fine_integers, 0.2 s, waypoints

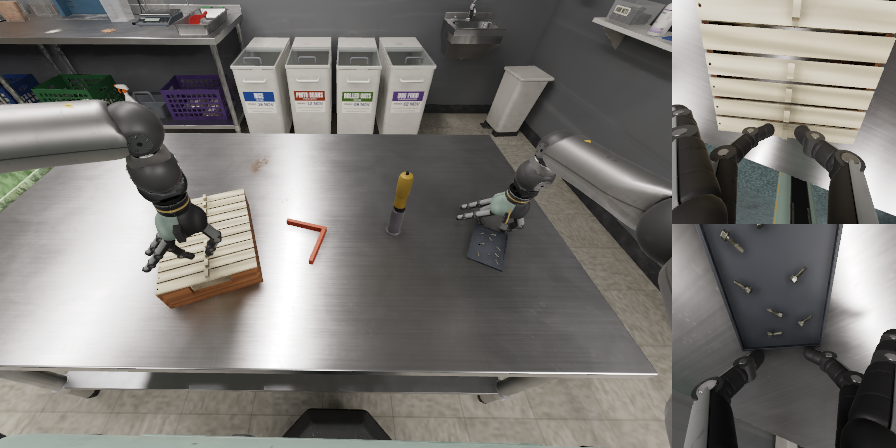R 684 -477 21, 18 -9 -98, 45 89 1, 45, tips 0 -32 145, 23 103 129, 0 30 146, -23 100 131. L 485 329 134, -2 7 -100, 35 -94 -7, 22, tips 0 21 145, 23 -101 131, 0 -19 146, -23 -101 131. Base. Camera 135 1 639, 66 1 -75, 2 -100 0
68362,-47713,2123,6792,28632,-604,4510,0,-3236,14478,2303,10261,12922,0,3044,14603,-2303,10047,13111,48505,32877,13380,-30215,-5422,167,2217,0,2123,14491,2303,-10064,13099,0,-1864,14646,-2303,-10073,13089,0,0,0

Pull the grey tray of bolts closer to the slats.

65734,-46494,1710,6792,28937,-592,4764,0,-3255,14498,2303,10206,12953,0,3246,14705,-2303,10307,12854,48473,32855,13426,-30212,-5425,157,2240,0,2146,14451,2303,-10350,12902,0,-1801,14644,-2303,-10292,12876,-6,1,-3
